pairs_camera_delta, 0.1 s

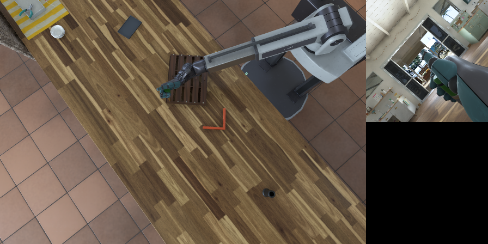R -87 -109 1249, -6 95 -30, -99 -10 -11, 0, tips 66 95 79, 22 38 77, 5 34 75, -11 33 74, -28 38 74. Base. Camera 1434, -2 -21 -98

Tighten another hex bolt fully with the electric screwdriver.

position x=+0 y=+0 z=+0 rotation rx=+0.3 ry=+0.1 rz=+0.0 thumb thumb_x=-2 thumb_y=+1 thumb_z=+0 index index_x=+0 index_y=-1 index_z=-7 middle middle_x=+0 middle_y=+1 middle_z=-7 ring ring_x=+0 ring_y=+0 ring_z=-7 little little_x=+0 little_y=+0 little_z=-2 | base forward=+0 left=+0 turn_left=+0.0
